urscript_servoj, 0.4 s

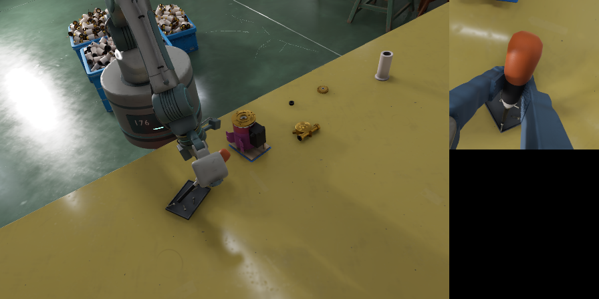R joints -24 35 109 21 29 71, 519 266 61, 6 22 -97, 90 41 15, 28. Torso joints 109. Base. Camera 1142 394 781, -70 -10 -71, -1 99 -13
servoj([-0.4183, 0.6119, 1.9025, 0.3744, 0.5136, 1.2323])
rq_move(177)
set_torso([0.109])
set_base([0.000, 0.000, 0.0000])

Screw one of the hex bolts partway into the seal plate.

servoj([-0.4084, 0.6072, 1.9096, 0.3829, 0.5203, 1.1897])
rq_move(255)
set_base([0.000, 0.000, -0.0001])
